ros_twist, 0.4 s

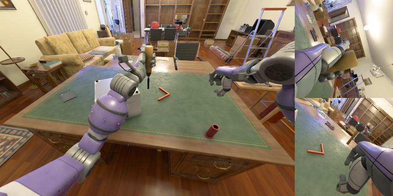R 545 -216 313, 20 0 -98, 96 17 20, 15, tips 17 26 106, 17 68 108, 7 43 74, -10 40 66. L 621 24 419, 50 -83 26, -87 -47 14, 0, tips 66 -95 79, 21 -34 83, 5 -30 70, -12 -32 65. Base. Head 8 41. Camera 170 12 561, 74 11 -66, 14 -99 0

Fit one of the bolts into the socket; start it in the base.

right_twist: {linear: {x: 0.000, y: 0.000, z: 0.000}, angular: {x: 0.00, y: 0.00, z: 0.00}}
right_gripper: {position: 0.015}
right_thumb: {thumb_x: 0.000, thumb_y: 0.000, thumb_z: 0.000}
right_index: {index_x: 0.000, index_y: 0.000, index_z: 0.000}
right_middle: {middle_x: 0.000, middle_y: 0.000, middle_z: 0.000}
right_ring: {ring_x: 0.000, ring_y: 0.000, ring_z: 0.000}
left_twist: {linear: {x: 0.000, y: 0.000, z: 0.000}, angular: {x: 0.00, y: 0.00, z: 0.00}}
left_gripper: {position: 0.000}
left_thumb: {thumb_x: 0.000, thumb_y: 0.000, thumb_z: 0.000}
left_index: {index_x: 0.000, index_y: 0.000, index_z: 0.000}
left_middle: {middle_x: 0.000, middle_y: 0.000, middle_z: 0.000}
left_ring: {ring_x: 0.000, ring_y: 0.000, ring_z: 0.000}
cmd_vel: {linear: {x: 0.025, y: 0.179}, angular: {z: 0.000}}
head: {pan: 0.00, tilt: 0.00}
